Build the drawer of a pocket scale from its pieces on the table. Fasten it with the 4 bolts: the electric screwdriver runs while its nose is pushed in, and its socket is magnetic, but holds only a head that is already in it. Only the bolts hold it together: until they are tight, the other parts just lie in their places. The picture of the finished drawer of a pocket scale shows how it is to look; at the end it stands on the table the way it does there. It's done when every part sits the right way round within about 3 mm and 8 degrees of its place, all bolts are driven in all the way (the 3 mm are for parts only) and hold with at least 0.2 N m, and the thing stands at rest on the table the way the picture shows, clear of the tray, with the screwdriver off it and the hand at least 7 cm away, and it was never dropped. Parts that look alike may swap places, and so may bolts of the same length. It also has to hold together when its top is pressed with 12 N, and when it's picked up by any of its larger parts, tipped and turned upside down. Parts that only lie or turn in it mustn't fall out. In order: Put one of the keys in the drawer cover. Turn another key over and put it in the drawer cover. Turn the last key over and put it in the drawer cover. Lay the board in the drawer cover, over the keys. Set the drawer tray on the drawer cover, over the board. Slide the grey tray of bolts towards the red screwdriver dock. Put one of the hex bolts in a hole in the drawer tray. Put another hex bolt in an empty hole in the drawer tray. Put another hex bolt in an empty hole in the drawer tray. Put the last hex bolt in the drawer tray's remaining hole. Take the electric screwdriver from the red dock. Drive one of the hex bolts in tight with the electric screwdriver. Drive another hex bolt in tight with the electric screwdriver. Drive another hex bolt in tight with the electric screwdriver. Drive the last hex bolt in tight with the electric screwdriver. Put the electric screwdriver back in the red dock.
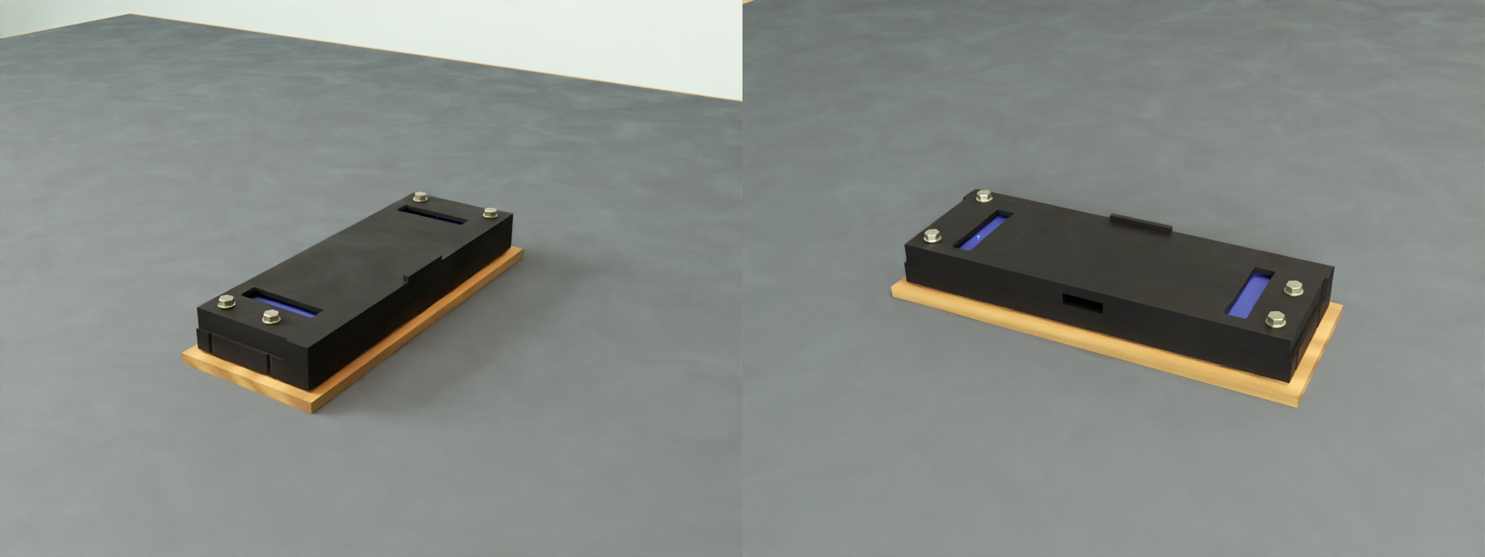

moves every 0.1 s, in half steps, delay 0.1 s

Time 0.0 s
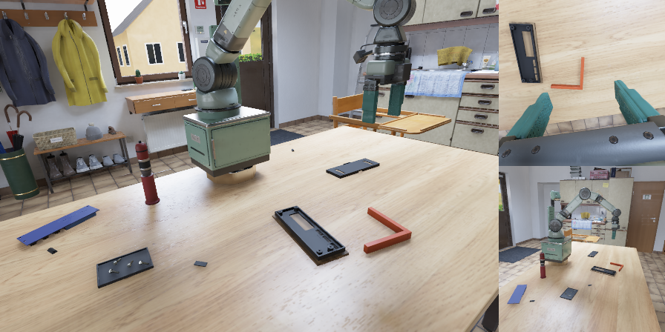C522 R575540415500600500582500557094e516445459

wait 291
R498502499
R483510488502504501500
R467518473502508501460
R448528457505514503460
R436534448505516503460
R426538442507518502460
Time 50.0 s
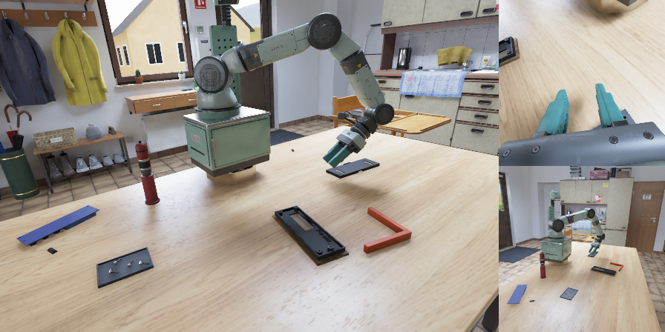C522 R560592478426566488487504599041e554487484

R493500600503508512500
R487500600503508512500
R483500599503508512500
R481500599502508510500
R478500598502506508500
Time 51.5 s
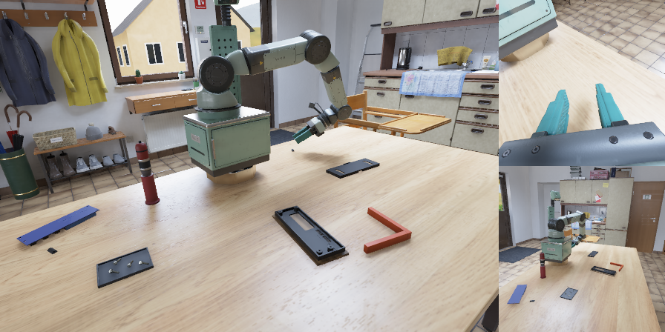C522 R542593554415553498499501600041e554497520

R487534538
R496532515
R497528505
R500518500
R500512500
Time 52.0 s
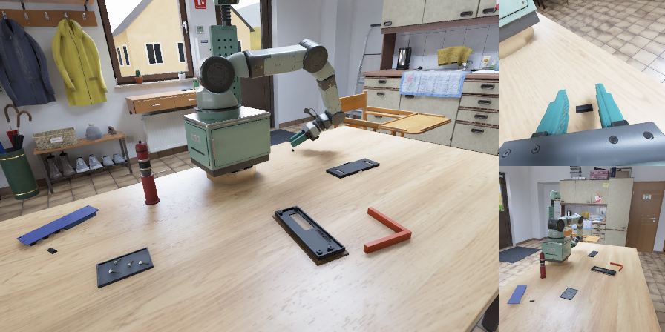C522 R539600561415553499499501600041e553504526

R502508500
R500506500
R500504500
hold
hold
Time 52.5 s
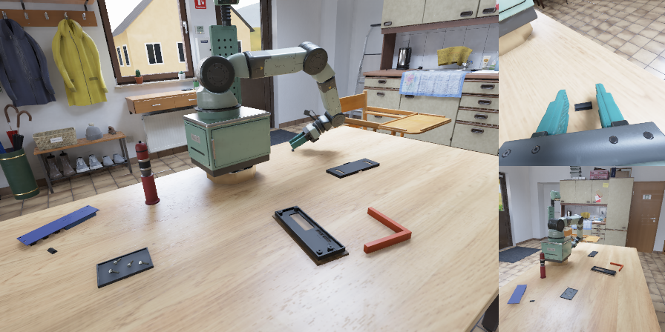C522 R540602561415553499499500600041e553506527

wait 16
R500502500500500500497
R501506498
R501510498
R501510498
R502510500500502500497
R502508500
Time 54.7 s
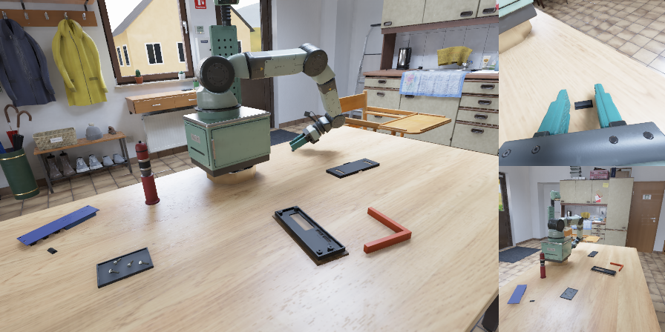C522 R540603561415553499499501600038e553508527

R502508500
R502506500
R500506498
R500508498
R500500500
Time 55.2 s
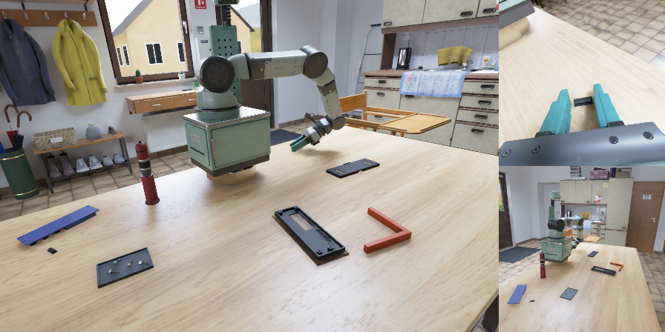C522 R540605560415553500500500600035e554509526

hold
hold
hold
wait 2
R500500500500500500497
hold
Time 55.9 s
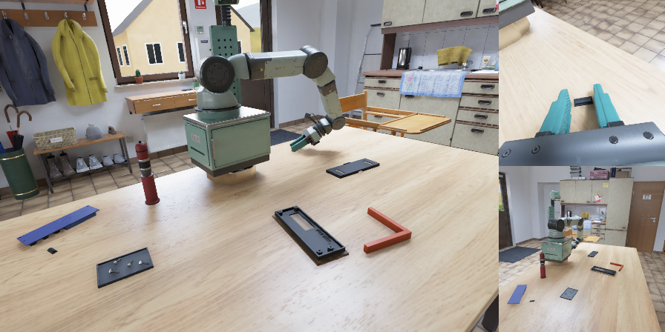C522 R540605560415553500500500600035e554509526

hold
R498500500500500500497
hold
R500500500500500500497
hold
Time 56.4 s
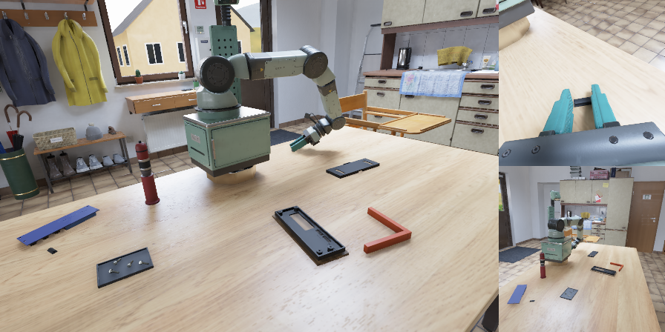C522 R540605560415553500500500600028e554509526

R500500498500500500497
hold
R500500500
hold
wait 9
R500494500
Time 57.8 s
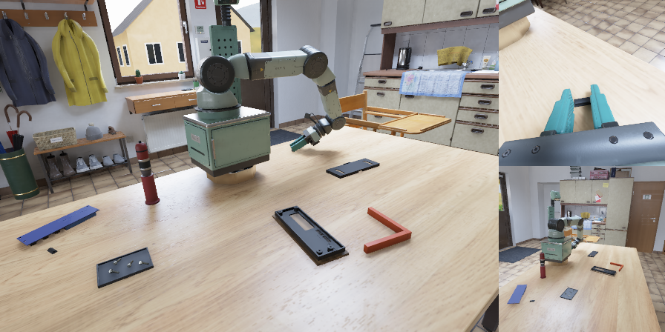C522 R540605560415553500500500600027e554509526

R500476498
R502454491501502496500
R510442473501508487500
R514442449499514480500
R521462427497520470500
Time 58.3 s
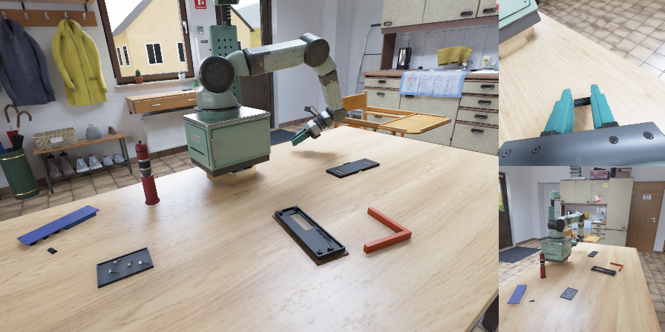C522 R541596557419558503503500600027e554499523

R526482413495524462500
R529494407493526461500
R532496402491528461500
R531498406489526462500
R532498402487528462500
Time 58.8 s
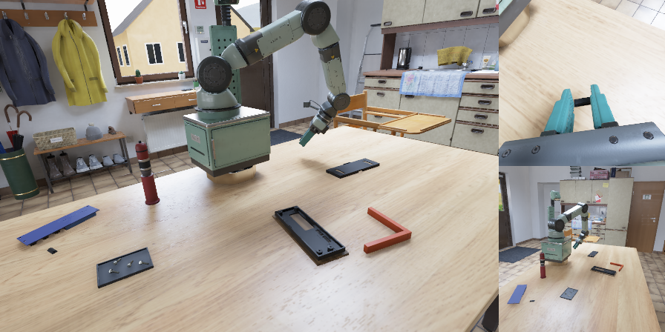C522 R549592534444582515526500597027e549474506

R530500404485526463500
R532500404483526465500
R533498406481524465500
R534498401481526465500
R531500406480524468500
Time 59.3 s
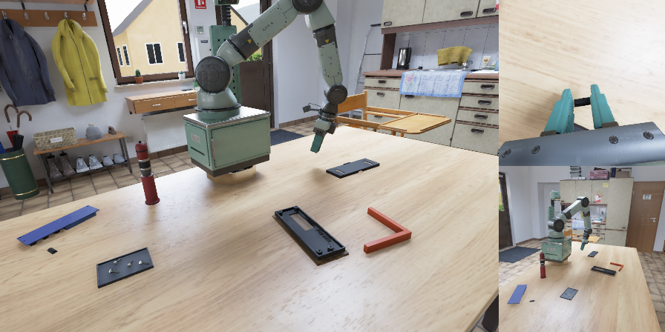C522 R558592509478597512548500588027e542460496

R531500406478524470500
R530498402476524471500
R529498400476524471500
R525500401475524473500
R524500402475522475500
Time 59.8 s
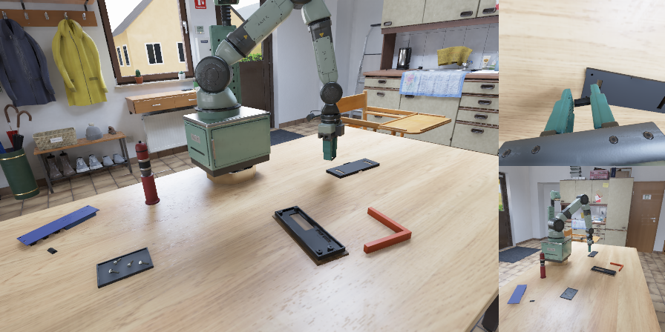C522 R566592484505600495566500575027e538456493

R521498400476520479500
R519500399477520481500
R517500401477520481500
R516500397475520481500
R514500398476518485500
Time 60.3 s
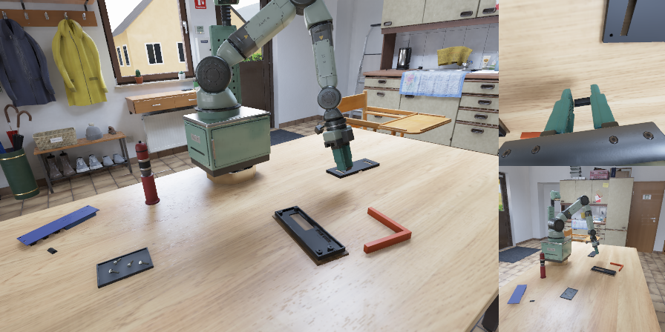C522 R572591458521594473579500561027e541459494

R512500398476518485500
R512498398476518485500
R512498398476518487500
R511500394476518487500
R511504394474518488500
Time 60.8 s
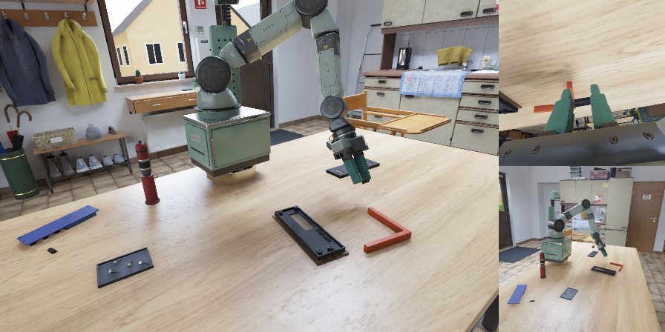C522 R576591431527583450588500547027e547468494

R510512405477516489500
R510524421480514493500
R506534447486510495500
R503540477493504498500
R500532492
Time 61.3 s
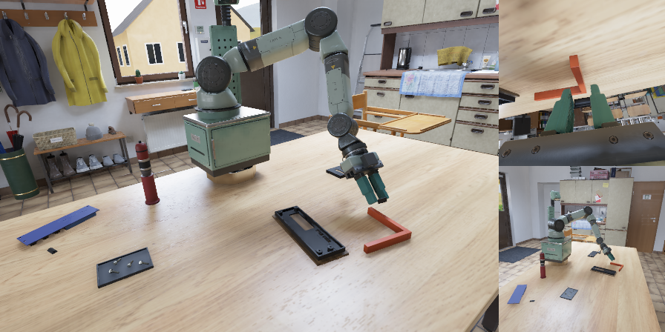C522 R578596411525571434593500536027e554485493

R502524500
R500516500
R500512502
R500508500
R500506502
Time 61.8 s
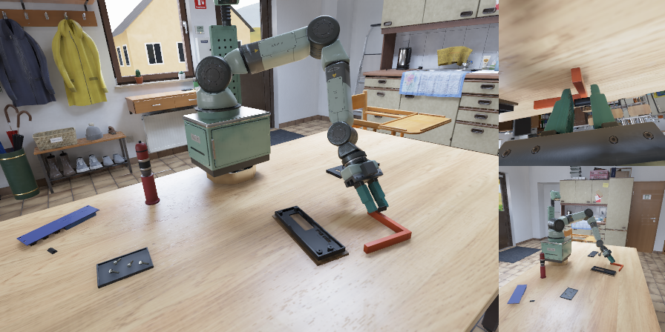C522 R578601410526571434593500536027e556491492

hold
hold
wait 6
R501504498
R501508498
R500508498
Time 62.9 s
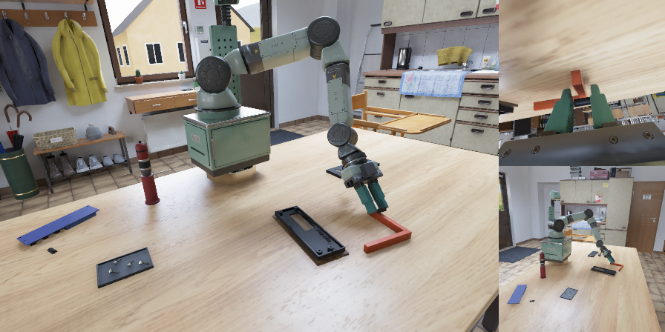C522 R579602410526571434593500536027e556492492

R500506498
R500506498
hold
R498504500
R500500500
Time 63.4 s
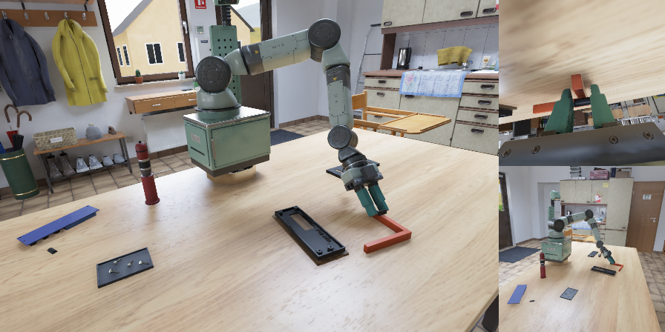C522 R579604410526571434593500536027e556493491

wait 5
R498500500500500500512
hold
hold
hold
hold
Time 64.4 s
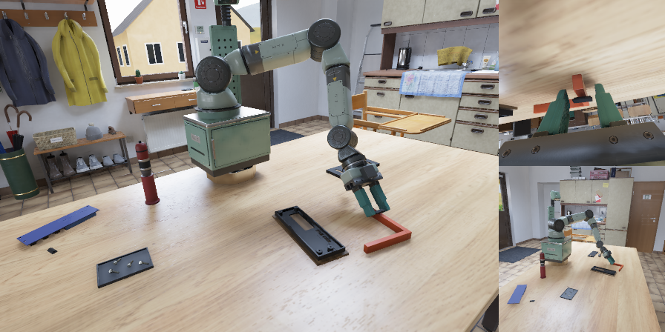C522 R578604410526571434593500536039e556493491

hold
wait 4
R501498498507500502500
R502492493520500507500
R504486491530500511500
R504486491531500511500
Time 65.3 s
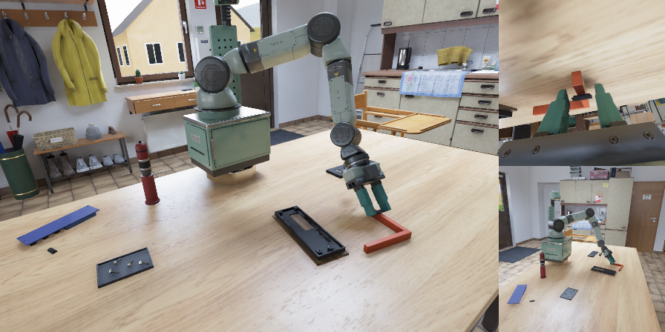C522 R579603409523577441593500536039e555489487

R502488491531500511500
R502488491530500511500
R502488493525500508500
R503492495520500505500
R501494496514500505500
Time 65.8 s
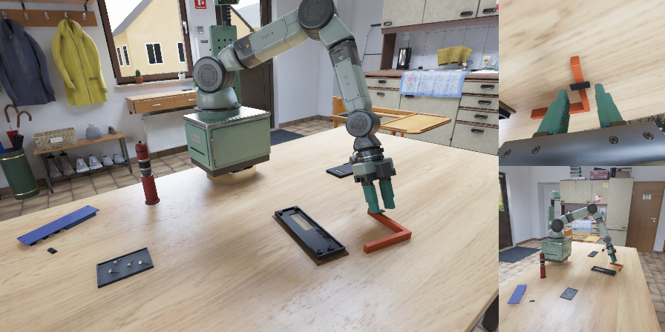C522 R579600407515591461593500536039e547478468

R500496498509500504500
R502498500507500502500
hold
hold
R500500500
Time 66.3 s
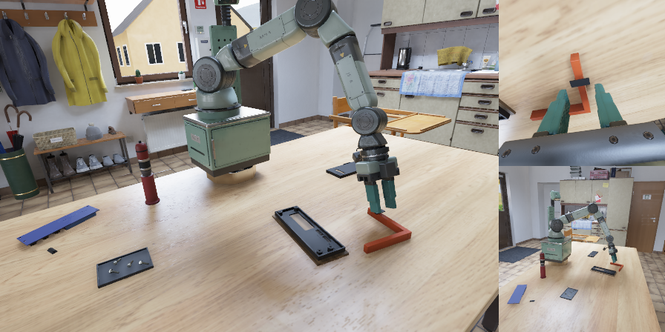C522 R580599406512594467593500536039e544477463

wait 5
R500500500500500500497
R500502500
R500506500502498500500
R500508500
R500508500
R500506500
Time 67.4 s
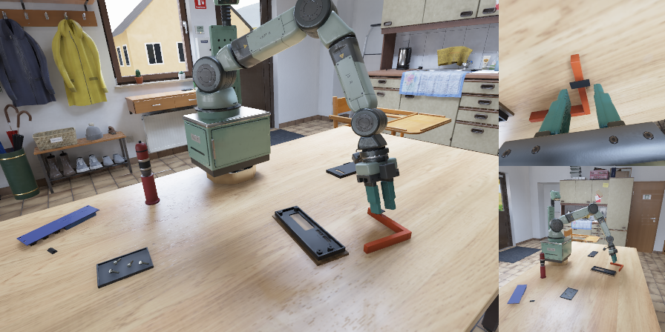C522 R580600406513594468593500537036e544477462

R500504500
R500502500500500500503
R500500500500500500497
hold
hold
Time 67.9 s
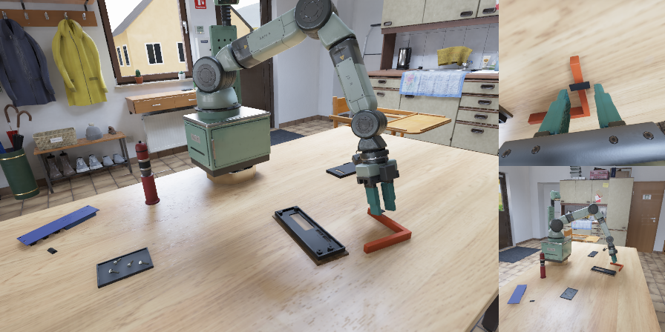C522 R580601406513594468593500537035e544478462

R498500500500500500497
hold
R500500500500500500497
hold
R500500500500500500497
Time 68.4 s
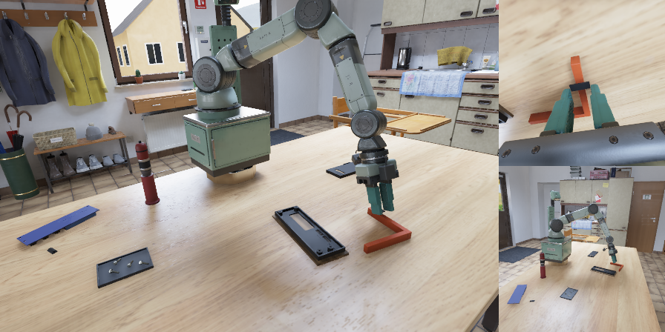C522 R580601407513594468593500537028e544478461

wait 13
R500498500
R498482499500502500500
R493462496500506500500
R481454488500520500500
R466466479500536500500
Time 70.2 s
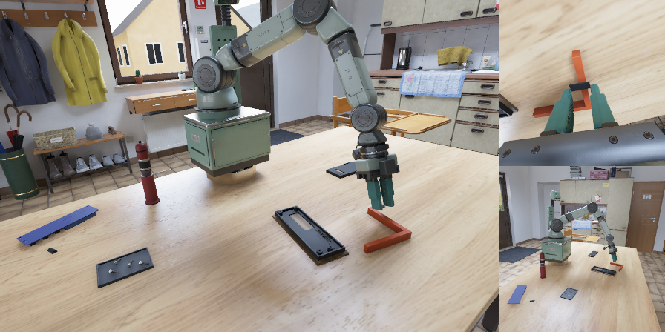C522 R579596406512594468594500534027e543475462

R452480471500550498500
R442492465500558498500
R438498466500562498500
R436498466500564498500
R435500468498564499500
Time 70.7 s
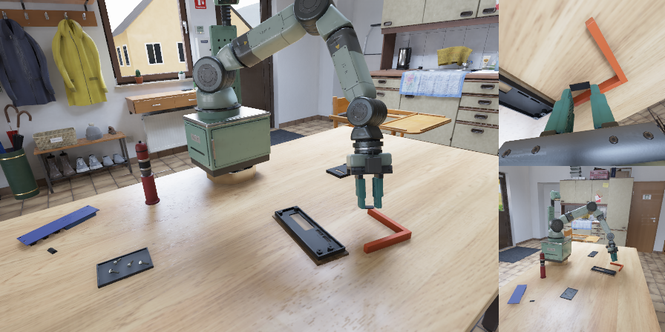C522 R565592398497594466599498487027e545474466

R435500470498564500500
R436500474500562500500
R437500476500562498500
R435500479498564499500
R438502482498562500500
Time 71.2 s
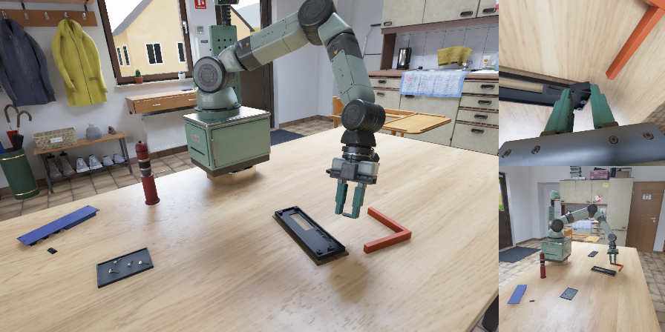C522 R548592390480594472576497435027e547481466

R442506483498558500500
R447510486498552500500
R461520491498538500500
R476530494498524500500
R489530497
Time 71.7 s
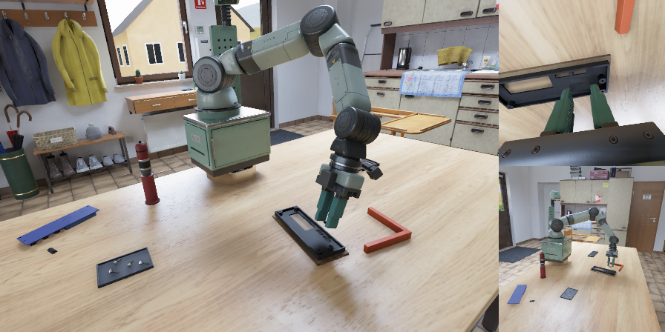C522 R536595386469593482540495409027e548488461

R496522499500504500500
R500516498
R500512500
R500508500
hold
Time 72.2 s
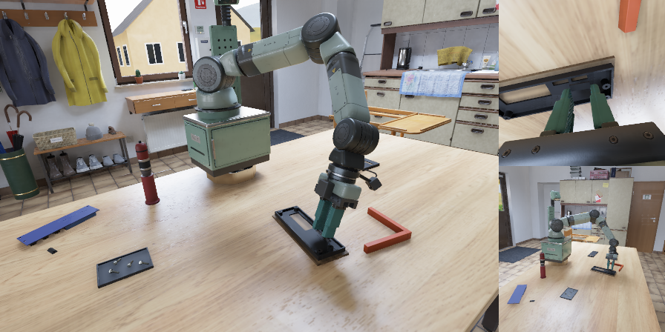C522 R535600386469593482537495407027e548493459

R502502500
hold
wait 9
R500502500
R498506500501500498500
R498512500501500496500
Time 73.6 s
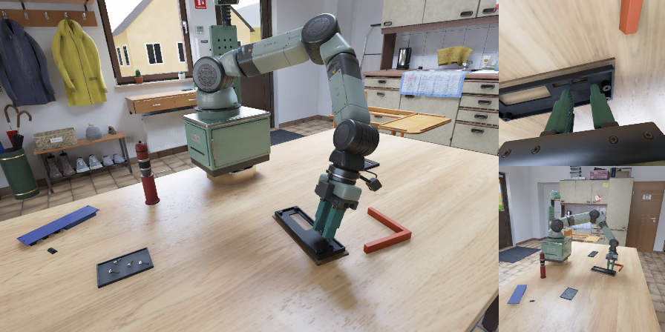C522 R535601386469593482537495407027e548493459

R498512499501500496500
R500510500
R500506500500500498500
R500504502
hold
